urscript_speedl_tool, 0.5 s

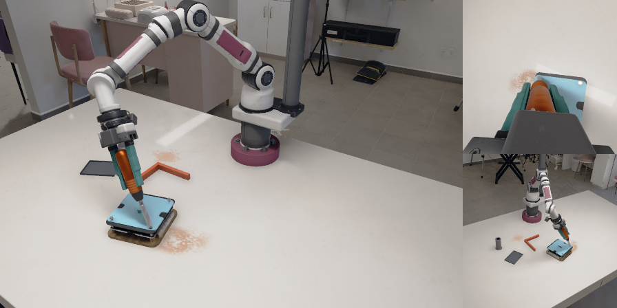R -239 532 714, 26 85 -45, -90 38 20, 31. Camera 1455, 0 53 85, 100 0 0

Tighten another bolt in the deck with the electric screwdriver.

speedl(in_tool([0.000, -0.001, -0.005, 0.01, 0.00, 0.01]), a=5)
rq_move(255)
